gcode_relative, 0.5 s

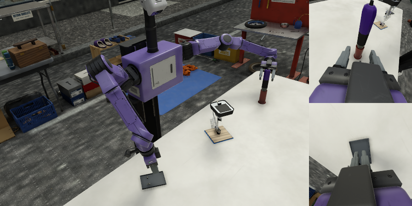R 461 -397 836, 8 15 -99, 85 -52 -1, 11. L 475 572 904, 36 -84 -41, -92 -40 0, 60. Base. Camera 1079 -856 1700, -65 52 -55, 67 74 -9

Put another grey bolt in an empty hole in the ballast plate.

T1 G91 G1 X1.6 Y-14.8 Z-19.1 A-0.9 B0.6 C0.0 S10.9
